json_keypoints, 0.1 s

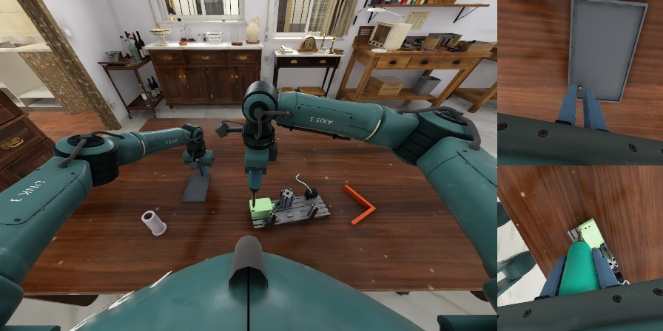R 407 -19 242, 0 1 -100, 100 -9 0, 36. L 600 198 43, 0 0 -100, 14 99 0, 12. Base. Head 0 45. Camera 111 0 585, 71 0 -71, 0 -100 0
{"right": {"points": [406.9, -20.7, 362.5, 379.0, -16.3, 242.5, 434.8, -21.6, 242.5]}, "left": {"points": [600.3, 197.9, 163.0, 602.1, 213.4, 42.9, 597.7, 182.0, 43.0]}, "base": [0.0, 0.0, 0.000], "head": [-0.001, 0.787]}

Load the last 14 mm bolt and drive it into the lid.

{"right": {"points": [406.7, -20.6, 363.7, 396.7, -18.0, 243.7, 416.9, -19.9, 243.7]}, "left": {"points": [599.8, 198.0, 158.3, 601.7, 213.4, 38.2, 597.3, 182.1, 38.3]}}
